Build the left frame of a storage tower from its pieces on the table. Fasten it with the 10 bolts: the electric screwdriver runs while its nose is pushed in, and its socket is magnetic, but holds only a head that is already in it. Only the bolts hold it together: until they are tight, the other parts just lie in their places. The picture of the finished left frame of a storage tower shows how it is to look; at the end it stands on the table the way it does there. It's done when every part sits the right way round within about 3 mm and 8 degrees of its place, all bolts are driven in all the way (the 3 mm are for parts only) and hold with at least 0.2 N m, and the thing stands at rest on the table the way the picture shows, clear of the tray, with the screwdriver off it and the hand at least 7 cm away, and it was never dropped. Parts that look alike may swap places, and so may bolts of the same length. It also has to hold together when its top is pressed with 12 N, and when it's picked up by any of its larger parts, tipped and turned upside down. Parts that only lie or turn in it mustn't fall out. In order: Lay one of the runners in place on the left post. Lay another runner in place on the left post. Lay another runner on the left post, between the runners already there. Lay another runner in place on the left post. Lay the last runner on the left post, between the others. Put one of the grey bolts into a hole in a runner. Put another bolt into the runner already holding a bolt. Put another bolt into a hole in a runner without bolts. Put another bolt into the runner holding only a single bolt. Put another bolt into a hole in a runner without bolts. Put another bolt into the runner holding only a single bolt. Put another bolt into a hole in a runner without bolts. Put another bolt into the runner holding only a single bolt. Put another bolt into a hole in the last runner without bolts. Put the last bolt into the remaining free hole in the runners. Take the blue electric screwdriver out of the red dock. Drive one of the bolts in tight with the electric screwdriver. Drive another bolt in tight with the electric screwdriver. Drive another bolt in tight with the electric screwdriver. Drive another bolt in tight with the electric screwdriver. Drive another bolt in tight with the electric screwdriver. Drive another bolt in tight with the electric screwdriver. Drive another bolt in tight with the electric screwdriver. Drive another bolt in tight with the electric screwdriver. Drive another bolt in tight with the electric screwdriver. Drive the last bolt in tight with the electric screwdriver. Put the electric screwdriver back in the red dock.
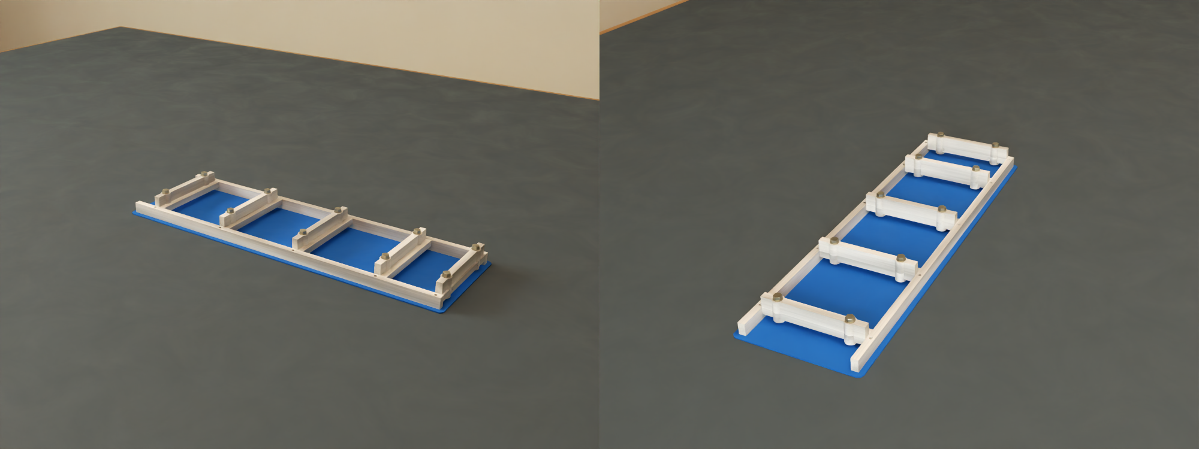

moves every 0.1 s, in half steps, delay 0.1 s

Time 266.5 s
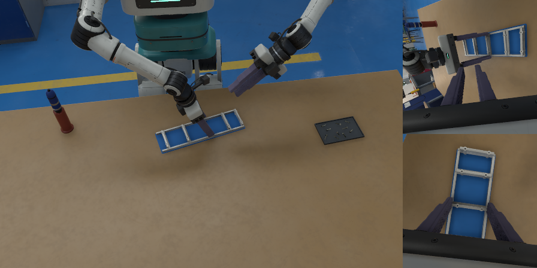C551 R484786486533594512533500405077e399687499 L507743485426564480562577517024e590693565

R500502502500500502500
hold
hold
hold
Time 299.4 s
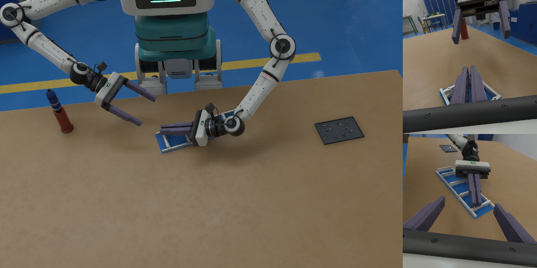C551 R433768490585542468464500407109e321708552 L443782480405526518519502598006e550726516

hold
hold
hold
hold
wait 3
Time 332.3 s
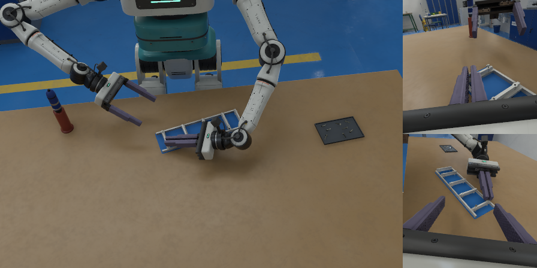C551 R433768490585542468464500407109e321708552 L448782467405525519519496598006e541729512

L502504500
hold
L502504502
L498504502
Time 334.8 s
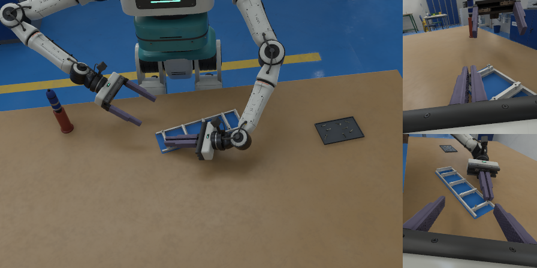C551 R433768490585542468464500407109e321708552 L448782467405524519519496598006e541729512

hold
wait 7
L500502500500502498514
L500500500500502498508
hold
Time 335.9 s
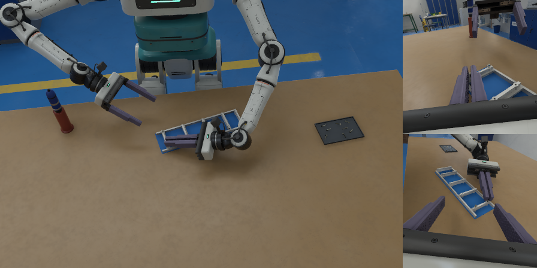C551 R433768490585542468464500407109e321708552 L448782467405525520519496598006e540729512

L500498500
hold
L500496500
hold
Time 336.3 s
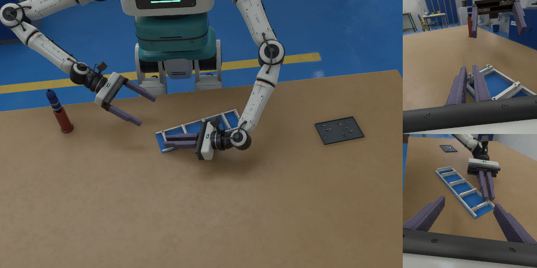C551 R433768490585542468464500407109e321708552 L448782467405525520520496598014e540729512

hold
hold
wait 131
L504494499
L506484497
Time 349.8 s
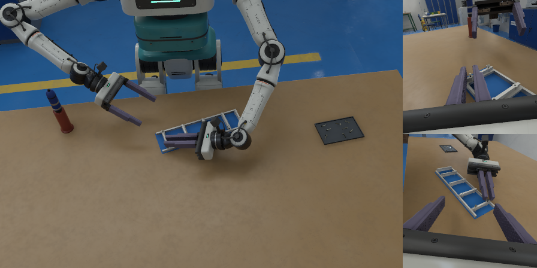C551 R433768490585542468464500407109e321708552 L448782467405525520520496598014e541728512

L513472496
L518468498502498500500
L528476502502496498500
L540488503500492496500
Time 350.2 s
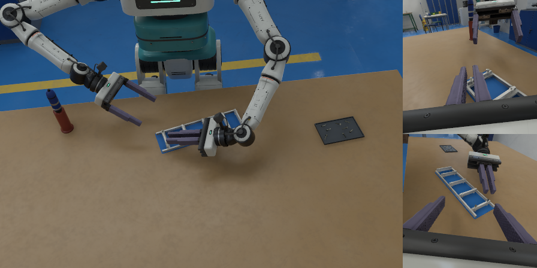C551 R433768490585542468464500407109e321708552 L451776466405525519518495598014e545725512

L562496502501486492500e563470526
L583500500503482488500
L595504502506478487500
L600508505506476487500
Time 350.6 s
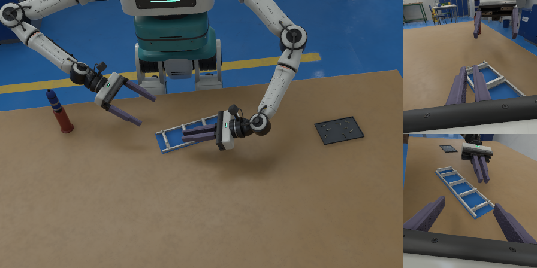C551 R433768490585542468464500407109e321708552 L466775466406532508506493600014e558719518

L602504507504476486500
L602500509504476486500
L602502507506476487500
L600506503505476489500e545466558
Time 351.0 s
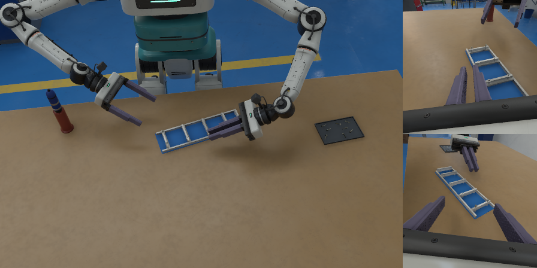C551 R433768490585542468464500407109e321708552 L489776467410542491486490598014e574712532

L600506503503474488500
L600506503503474490500
L600506505503474490500
L600504505503474490500
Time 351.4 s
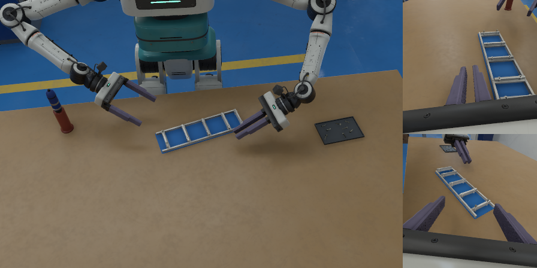C551 R433768490585542468464500407109e320708552 L514777468418551473463489592014e585705549

L600504503503474490500
L602508505503474490500
L600506508501474490500
L597502510501472492500
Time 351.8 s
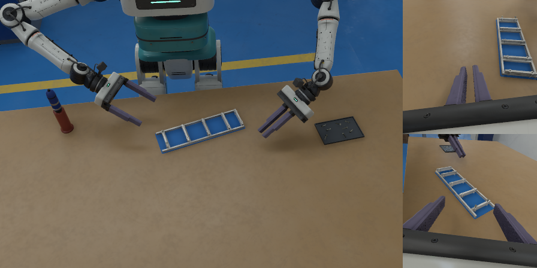C551 R433768490585542468464500407109e321708552 L534778468428556460446491584014e589702558

L600504508501472492500
L602506507501472492500
L602506503499472494500
L602506503499472494500
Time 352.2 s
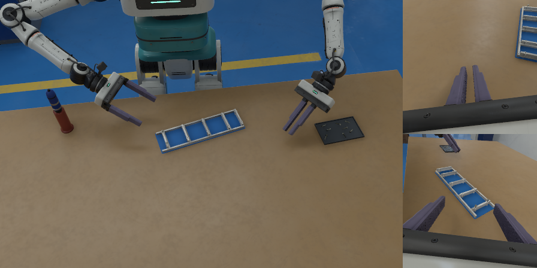C551 R433768490585542468464500407109e321708552 L556779470441560446429494570014e591699569

L604506503499472494500
L600504505499472494500
L588506505499474496500
L576508504499478496500
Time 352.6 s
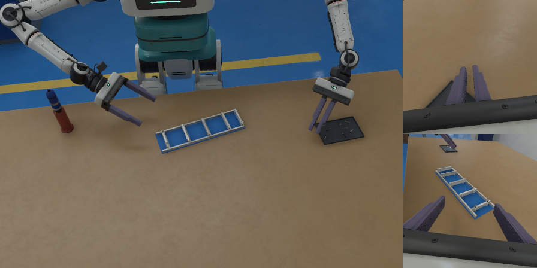C551 R433768490585542468464500407109e321708552 L578780471456562434416498554014e591697574

L552514503499486496500
L530520502500492498500
L512524501500496500500
L504524500
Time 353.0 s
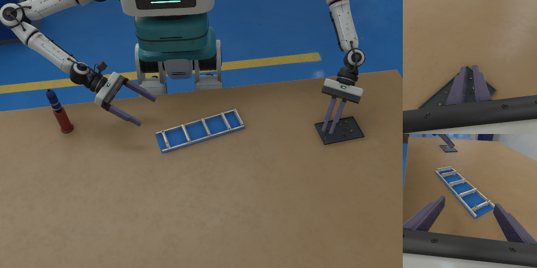C551 R433768490585542468464500407109e321708552 L588784471464562430411500546014e591697574

L500518500
L500512500
L500506500
hold
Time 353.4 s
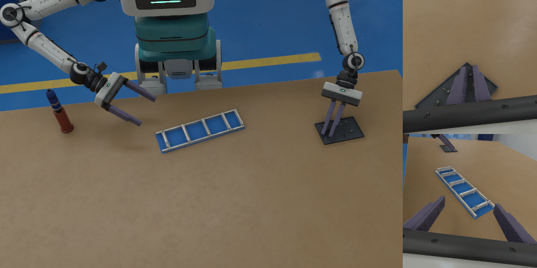C551 R433768490585542468464500407109e321708552 L589787471464562430411500546014e591698572

L498502502
hold
hold
L500502498
hold
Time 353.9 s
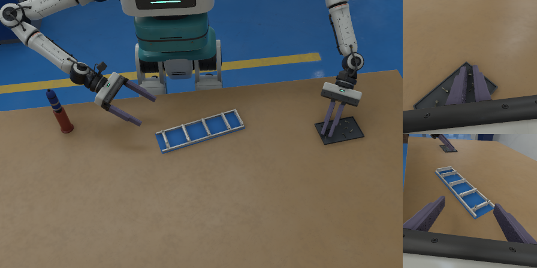C551 R433768490585542468464500407109e321708552 L588787471464562430411500546014e591699572

hold
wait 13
L500502500500500500486
hold
hold
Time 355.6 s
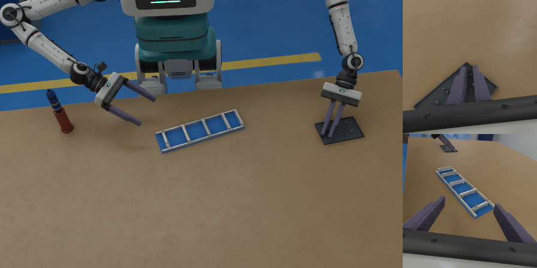C551 R433768490585542468464500407109e321708552 L588787471464561430411500546014e591699572

hold
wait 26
L500500500
L502492500
L502480500
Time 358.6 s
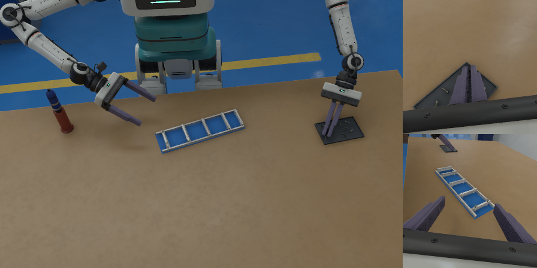C551 R433768490585542468464500407109e321708552 L588787471464561430411500546006e591699572

L498468500502498502500
L492466503505496505500
L477478509510490513500
L460494513519482525500
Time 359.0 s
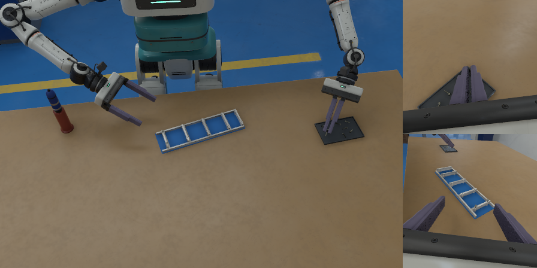C551 R433768490585542468464500407109e321708552 L588782471464563431410498544006e591696576

L445498519528474534500
L434496524533468540500
L430494528537464541500
L430494528539462541500
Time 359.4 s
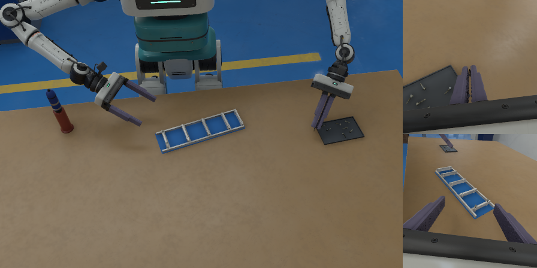C551 R433768490585542468464500407109e321708552 L577781476462567436408469523006e591694580

L430494528541460541500
L428492529541458539500
L432492530542458537500
L434494530542458535500
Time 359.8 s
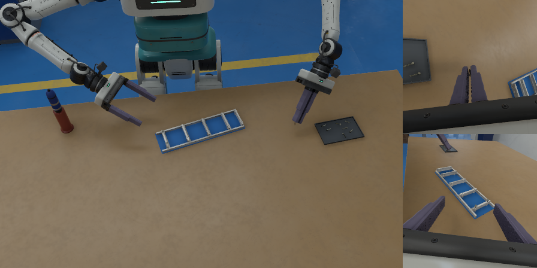C551 R433768490585542468464500407109e321708552 L561779482459574446420443483006e591690582

L434496530542456534500
L432496530542454532500
L430496529545454530500
L430496529545454530500
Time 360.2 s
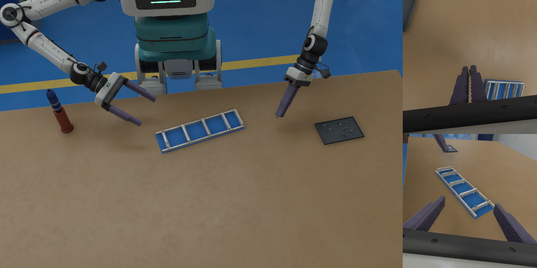C551 R433768490585542468464500407109e321708552 L544778490457579458452440436006e591687581

L428496527543452528500
L426494527545452526500
L426494527546452522500
L428496527544450520500
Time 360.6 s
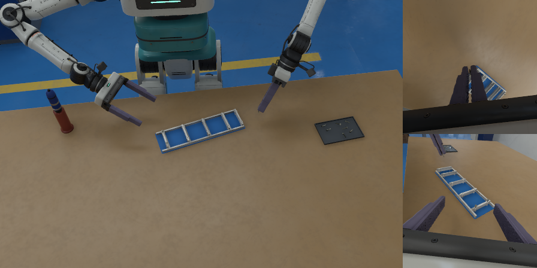C551 R433768490585542468464500407109e321708552 L531777495454583467486457411006e591689578

L432496528542452517500
L440498525538458515500
L458506517527470509500
L472512511517480506500
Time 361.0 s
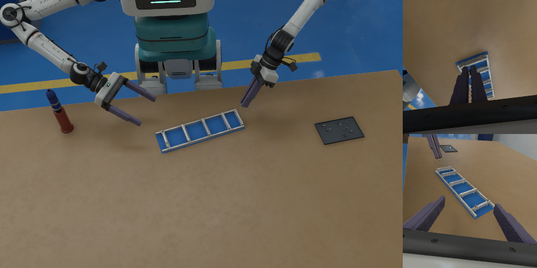C551 R433768490585542468464500407109e321708552 L516776501454586478523487403006e591696573

L485518506509490505500
L494522501
L500520500
L502516502
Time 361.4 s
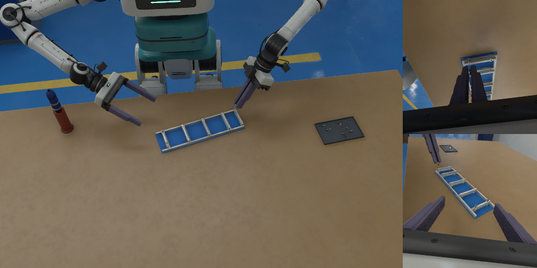C551 R433768490585542468464500407109e321708552 L512780502453586481532496405006e591700570

L500510502500498498500
L500508500
hold
L500502500
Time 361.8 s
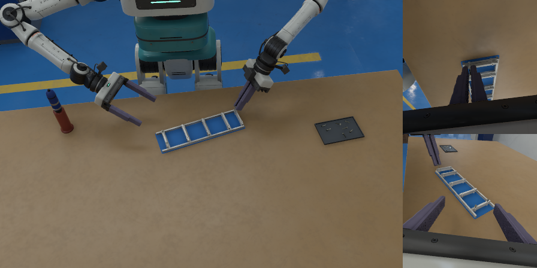C551 R433768490585542468464500407109e321708552 L512782503454586480533496406006e591701570

L500502498
hold
L502502500
hold
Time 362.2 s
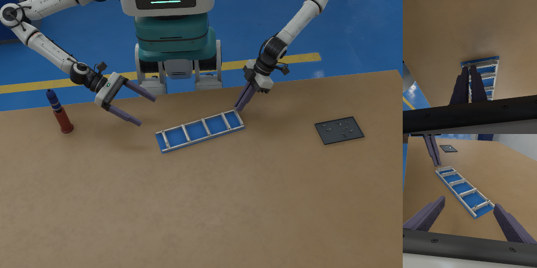C551 R433768490585542468464500407109e321708552 L512783503454586480533496406006e591701570

hold
L500502500
L498502500
L498502498
